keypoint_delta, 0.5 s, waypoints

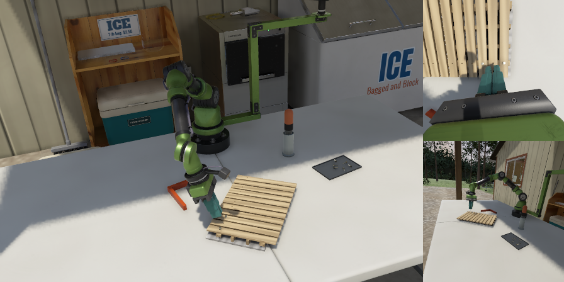R -48 789 980, 32 95 -6, -21 1 -98, 6. Camera 1622, -4 49 87, 100 8 0

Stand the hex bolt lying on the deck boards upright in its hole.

R531490501435512501431512515
